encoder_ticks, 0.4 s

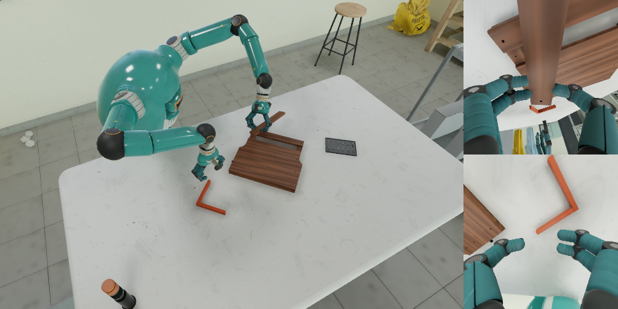R joints 143 91 -120 120 -75 72 -6, 441 -301 123, 0 0 -100, -57 -82 0, 46, tips 0 -32 130, 12 31 131, -12 31 130. L joints 135 52 -119 91 -40 38 12, 562 23 94, 4 -48 -88, 90 -37 24, 30, tips 0 25 129, 12 -23 130, -12 -22 130. Torso joints 378. Base. Camera 743 -926 1065, -20 61 -77, 95 30 -1
3680,3087,685,3410,1194,2867,1978,46,0,-32,130,12,31,131,-12,31,130,3590,2636,692,3083,1595,2478,2179,30,0,25,129,12,-23,130,-12,-22,130,378,0,0,2048

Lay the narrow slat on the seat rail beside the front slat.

3680,3087,685,3410,1194,2867,1977,46,0,-32,130,12,31,130,-12,31,130,3618,2582,683,3067,1476,2545,2035,15,0,10,122,12,-10,124,-12,-11,125,378,0,0,2048
